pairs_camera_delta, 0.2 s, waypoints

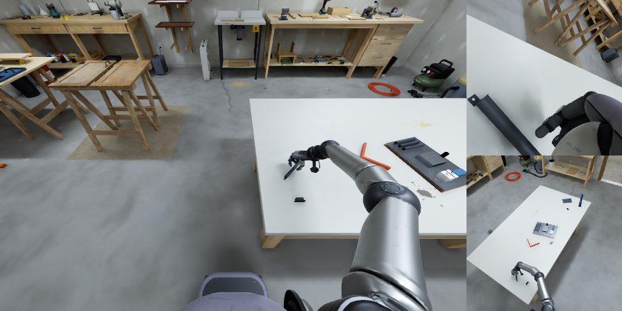R 300 55 787, 4 68 73, -71 -49 50, 14, tips 13 20 105, 13 58 105, 5 36 63, -8 33 56. Base. Head 0 50. Camera 1427, 0 -65 -76

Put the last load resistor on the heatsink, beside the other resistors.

position x=+0 y=+7 z=+8 grip=-5 thumb thumb_x=+0 thumb_y=+3 thumb_z=-1 index index_x=+1 index_y=-6 index_z=-1 middle middle_x=+0 middle_y=+0 middle_z=-3 ring ring_x=+0 ring_y=+0 ring_z=-3 | base forward=+0 left=+0 turn_left=+0.0
